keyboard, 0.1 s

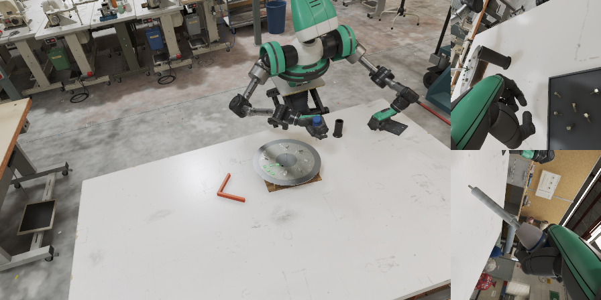R 312 871 1009, 39 38 -84, 92 -15 36, 0, tips 36 65 102, 20 36 70, 5 35 71, -9 30 67, -21 29 65. L 641 1054 1237, -7 96 -26, 97 1 -23, 2, tips 18 -34 107, 18 -60 108, 6 -43 74, -10 -40 66, -21 -39 59. Base. Camera 1064, -8 66 75, 99 13 0

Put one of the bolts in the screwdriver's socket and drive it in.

R> a21 r6 w1 k3 e1 j1 L> d8 w4 i2 l1 x1
